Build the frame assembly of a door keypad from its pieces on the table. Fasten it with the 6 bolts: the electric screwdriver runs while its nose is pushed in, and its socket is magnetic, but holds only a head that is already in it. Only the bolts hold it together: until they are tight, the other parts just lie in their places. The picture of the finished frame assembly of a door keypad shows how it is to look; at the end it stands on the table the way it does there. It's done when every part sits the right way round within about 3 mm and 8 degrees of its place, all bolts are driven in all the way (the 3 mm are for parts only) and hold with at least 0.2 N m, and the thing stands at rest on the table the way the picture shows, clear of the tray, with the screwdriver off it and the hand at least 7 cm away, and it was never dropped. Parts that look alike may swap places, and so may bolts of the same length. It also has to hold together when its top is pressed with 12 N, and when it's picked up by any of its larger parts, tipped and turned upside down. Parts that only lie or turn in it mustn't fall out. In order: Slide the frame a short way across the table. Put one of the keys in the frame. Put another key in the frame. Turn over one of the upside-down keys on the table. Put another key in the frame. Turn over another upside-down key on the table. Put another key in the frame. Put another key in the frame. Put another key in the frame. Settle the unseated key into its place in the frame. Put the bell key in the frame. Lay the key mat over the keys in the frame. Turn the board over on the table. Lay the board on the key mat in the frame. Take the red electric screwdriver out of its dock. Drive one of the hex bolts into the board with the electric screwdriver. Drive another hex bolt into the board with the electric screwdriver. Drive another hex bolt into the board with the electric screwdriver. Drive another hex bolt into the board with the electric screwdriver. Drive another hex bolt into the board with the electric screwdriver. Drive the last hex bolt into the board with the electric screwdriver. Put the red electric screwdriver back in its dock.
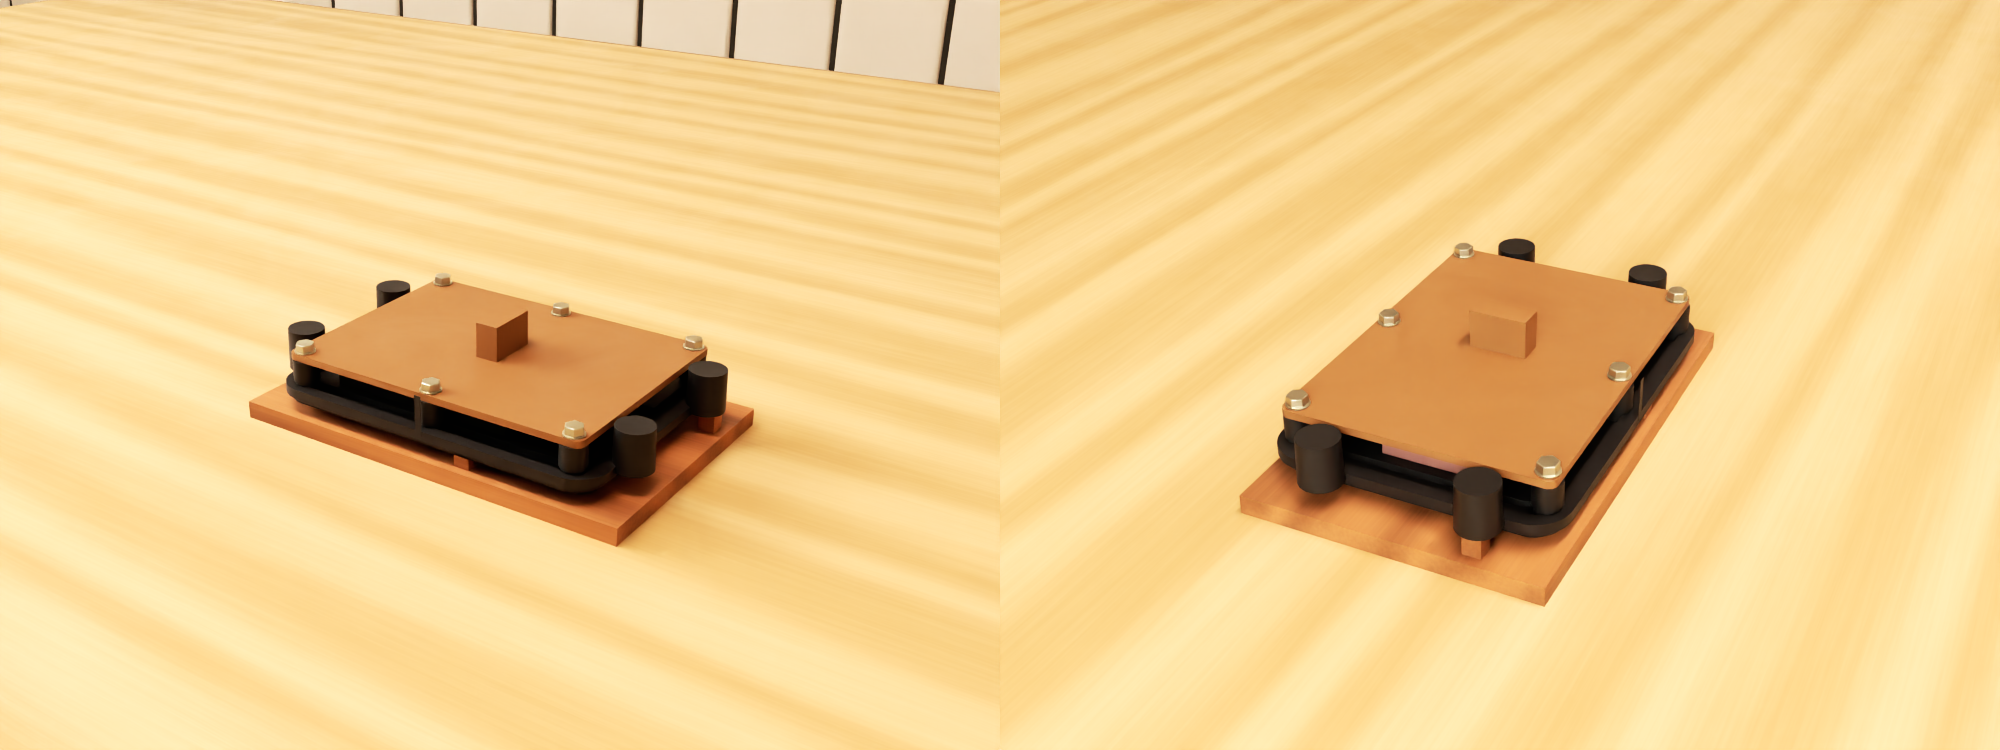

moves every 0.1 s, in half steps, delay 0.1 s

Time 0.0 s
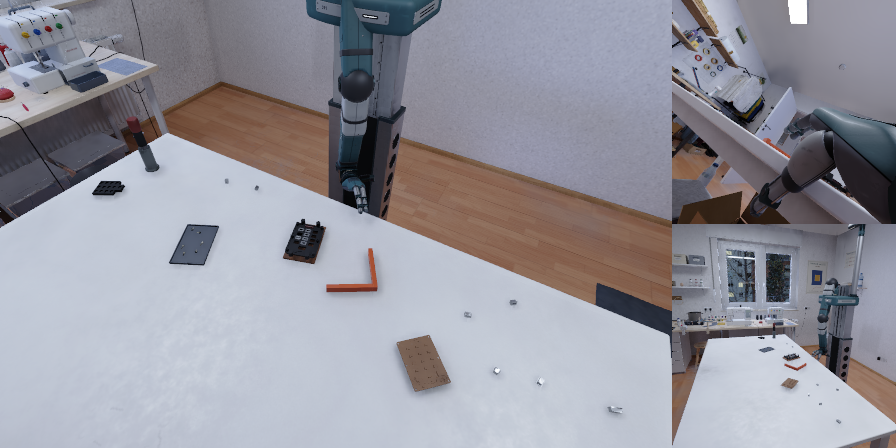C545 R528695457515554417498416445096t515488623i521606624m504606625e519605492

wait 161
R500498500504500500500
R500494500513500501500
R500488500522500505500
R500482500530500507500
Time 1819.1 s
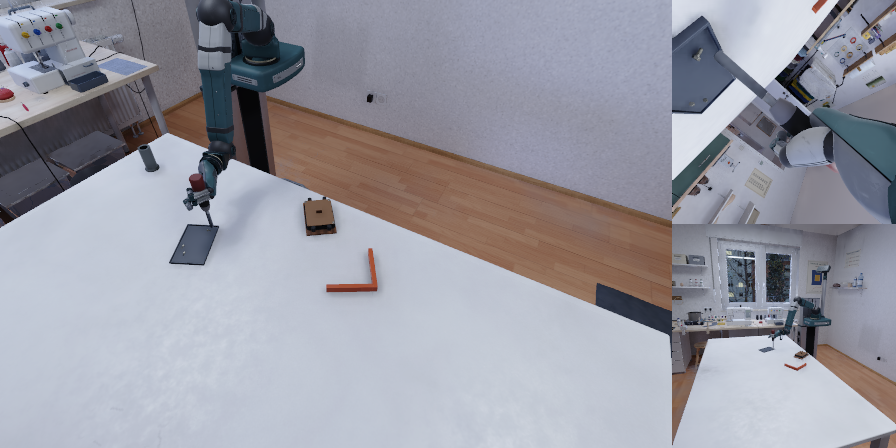C545 R403656426429501430570494429000t535565602i520540564m506540564e425572519

R489504510501502497500
R482506515502504499500
R481508513
R486510507500502500500
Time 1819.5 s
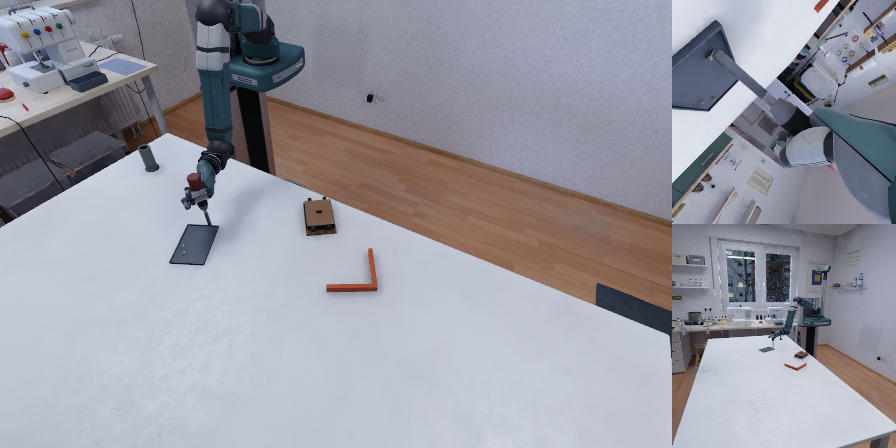C545 R400657428428501431569494428000t535565602i520540564m506540564e424572519

R492512503
R497510499i501509495
R498504494m500505496
R499500490
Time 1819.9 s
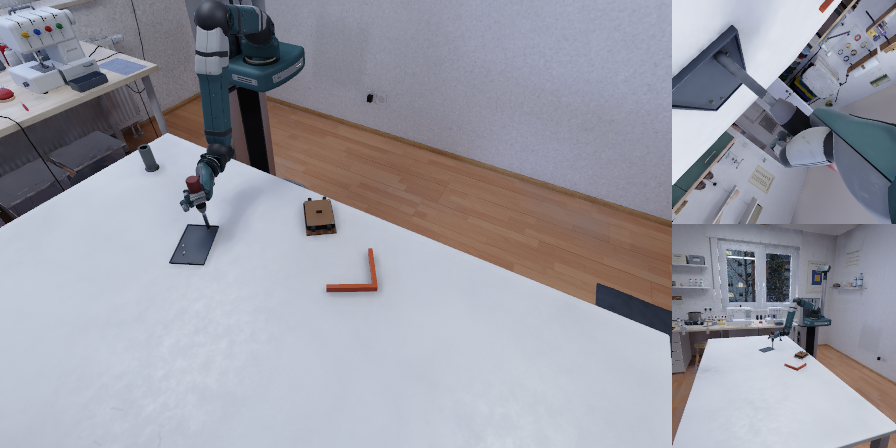C545 R399659428427501431568494427000t535565602i520540565m506540564e423574519

R499498490
R499498490
R500498489i501509494
R501498491
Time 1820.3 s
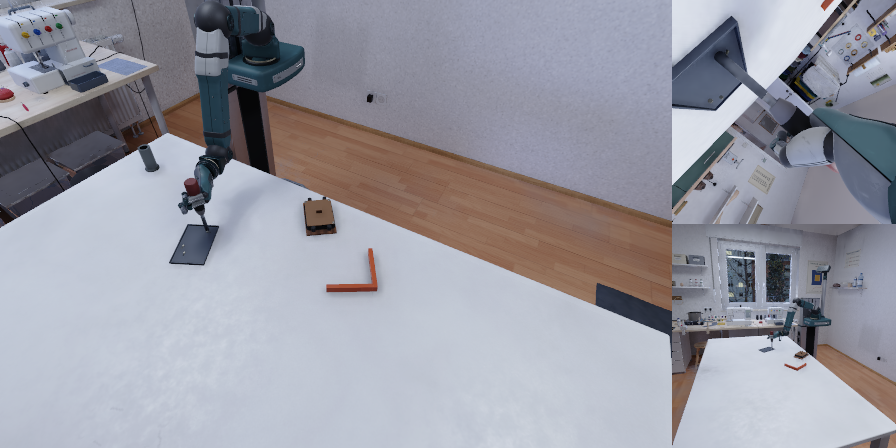C545 R398659426427501431568494427000t535565602i520540565m506540564e423575518

hold
hold
R498498501
R498494501
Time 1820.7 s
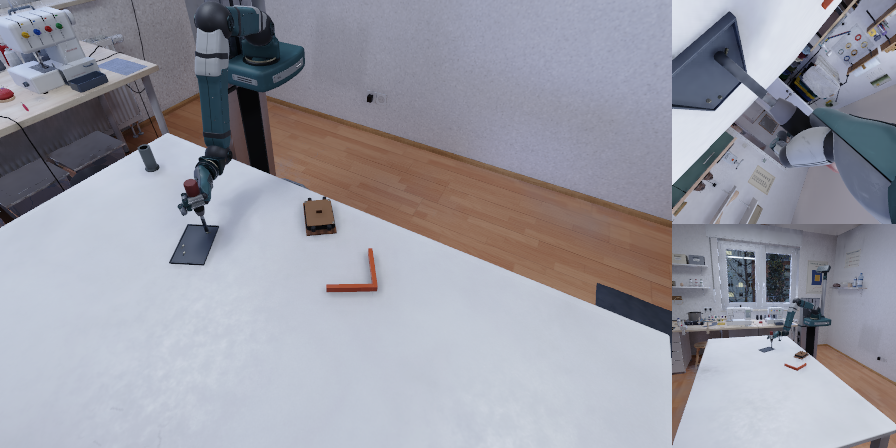C545 R399659425427501431568494427000t535565602i520540565m506540564e423576518

R500490500
R504486501
R513484502501498497500
R520488502501496497500m499505496
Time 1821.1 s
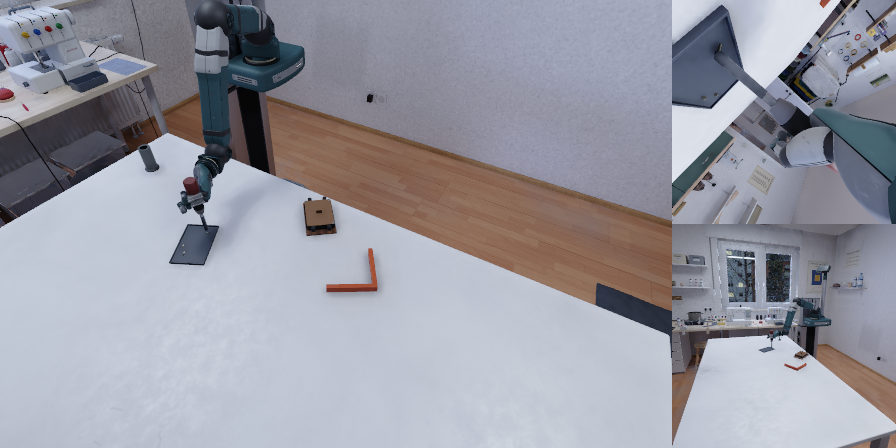C545 R399657425427501431569494428000t535565602i520540565m506540564e423574519

R523492500
R518496498500496500500
R510498499
hold
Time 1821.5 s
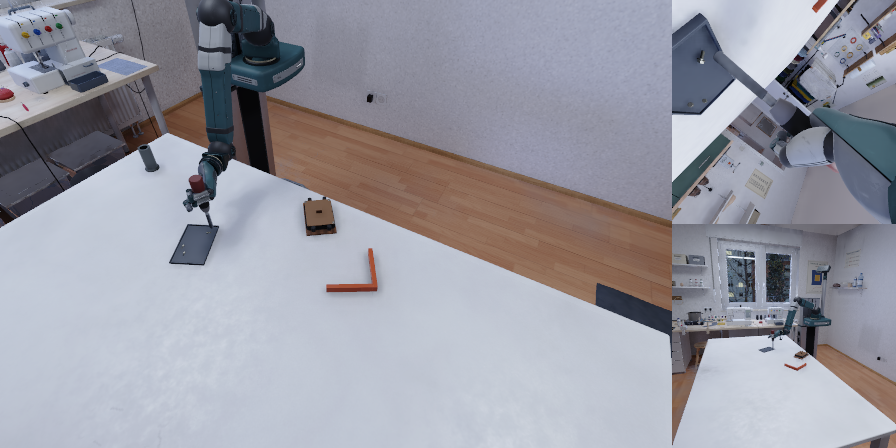C545 R403656425429501429570494429000t535565602i520540564m505540564e425572519

Rm501505497
hold
hold
hold
hold
Rm500505496
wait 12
Ri502509494
hold
hold
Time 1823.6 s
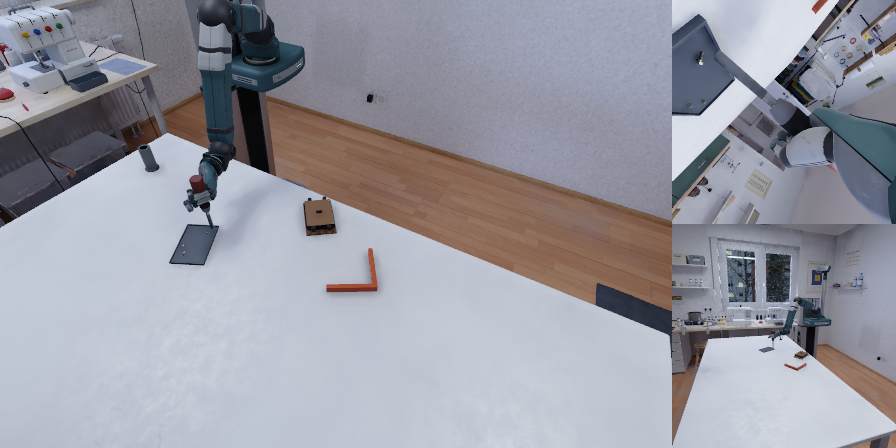C545 R404656425429501429570494429000t535565602i520540565m505540564e425572519

hold
hold
Ri501509494
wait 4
Ri501509494
hold
hold
R492500503
R483502506499502498500
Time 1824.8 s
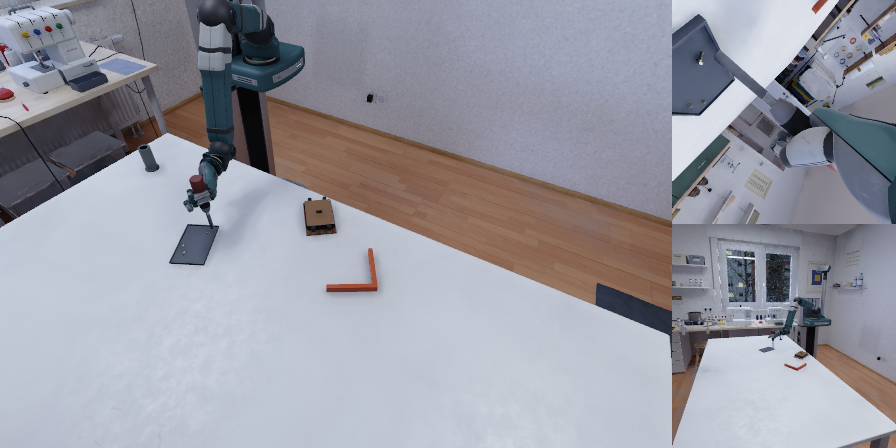C545 R404656425429501429570494429000t535565602i520540565m505540564e425572519

R477502506499504498500
R477504506
R482506504500504500500
R491510503
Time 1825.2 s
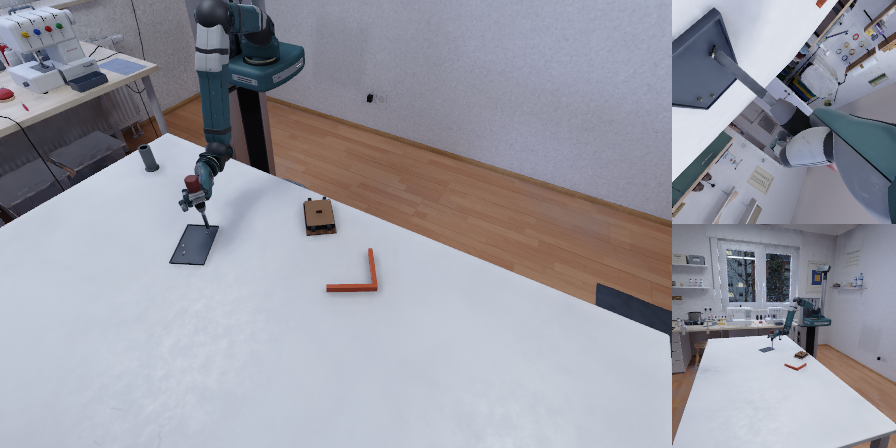C545 R399657426427501431569494428000t535565602i520540565m505540564e423573519

R497510499
R501506496
R502502493501500497500
R501498491
